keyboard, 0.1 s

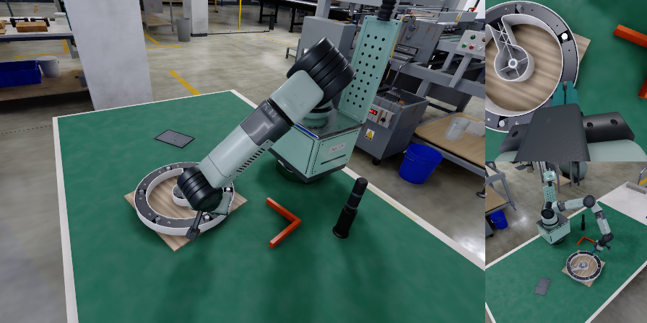R -42 551 527, 10 84 53, 99 -1 -16, 6. Camera 616, 4 58 81, 100 -6 0

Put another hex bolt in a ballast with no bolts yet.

> f1 x6
